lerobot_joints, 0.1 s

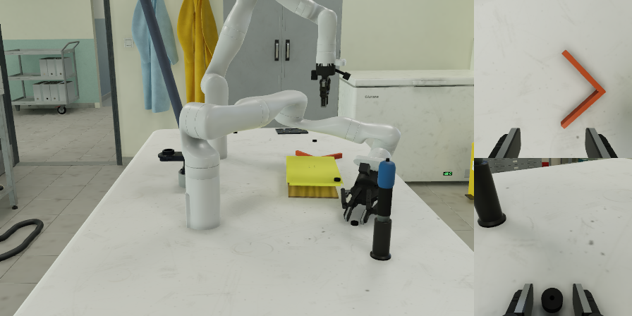R joints 52 93 74 70 -28 93 -110, 475 -330 782, -44 -76 -47, -87 50 0, 37. L joints -19 23 -23 96 10 63 7, 490 345 981, 0 0 -100, -26 -97 0, 58. Camera 166 -1569 1303, -1 96 -28, 100 1 -1
{"right_j1.pos": 52.4, "right_j2.pos": 93.0, "right_j3.pos": 74.5, "right_j4.pos": 69.9, "right_j5.pos": -27.7, "right_j6.pos": 93.2, "right_j7.pos": -109.6, "right_grip.pos": 43, "left_j1.pos": -18.6, "left_j2.pos": 23.2, "left_j3.pos": -23.3, "left_j4.pos": 96.2, "left_j5.pos": 10.3, "left_j6.pos": 62.5, "left_j7.pos": 7.2, "left_grip.pos": 68}

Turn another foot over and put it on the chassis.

{"right_j1.pos": 52.4, "right_j2.pos": 93.1, "right_j3.pos": 74.5, "right_j4.pos": 69.9, "right_j5.pos": -27.7, "right_j6.pos": 93.2, "right_j7.pos": -109.6, "right_grip.pos": 22, "left_j1.pos": -18.6, "left_j2.pos": 23.2, "left_j3.pos": -23.3, "left_j4.pos": 96.2, "left_j5.pos": 10.3, "left_j6.pos": 62.5, "left_j7.pos": 7.2, "left_grip.pos": 68}
